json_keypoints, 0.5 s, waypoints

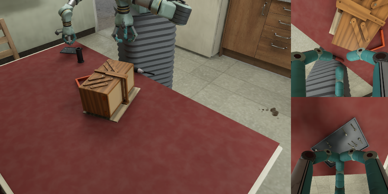R 536 -217 56, 6 -3 -100, -9 -100 3, 0, tips 0 -7 132, 7 4 133, -6 5 133. L 294 437 314, 0 0 -100, 99 16 0, 33, tips 0 25 133, 21 -12 133, -21 -12 133. Base. Camera 627 1545 835, -29 -74 -61, -93 38 -1
{"right": {"points": [528.7, -213.3, 176.1, 536.7, -207.4, 56.1, 534.8, -227.3, 56.7], "thumb": [0.0, -7.0, 132.3], "index": [6.9, 4.2, 132.9], "middle": [-6.3, 4.7, 132.6]}, "left": {"points": [294.2, 436.8, 433.7, 320.6, 441.3, 313.8, 268.2, 432.8, 313.7], "thumb": [0.0, 24.9, 132.7], "index": [21.3, -12.4, 132.6], "middle": [-20.9, -12.1, 132.6]}, "base": [0.0, 0.0, 0.000]}

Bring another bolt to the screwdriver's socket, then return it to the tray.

{"right": {"points": [526.5, -218.5, 123.3, 538.2, -216.0, 3.5, 536.6, -235.9, 4.6], "thumb": [0.0, -8.0, 132.3], "index": [7.9, 4.2, 132.9], "middle": [-7.3, 4.7, 132.6]}, "left": {"points": [294.2, 436.9, 433.8, 320.6, 441.4, 313.9, 268.2, 432.9, 313.8], "thumb": [0.0, 24.3, 132.9], "index": [21.6, -12.6, 132.8], "middle": [-21.3, -12.2, 132.9]}}
